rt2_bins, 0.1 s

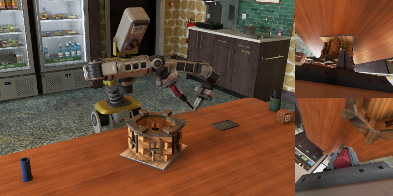R 457 84 295, 19 56 -81, -59 -59 -55, 30. L 442 220 177, 11 -65 -75, 99 12 4, 2. Base. Camera 1688 -857 827, -80 49 -34, 52 85 1

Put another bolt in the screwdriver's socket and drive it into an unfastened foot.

0 128 128 128 129 120 137 255 128 128 128 128 129 126 255 128 128 128
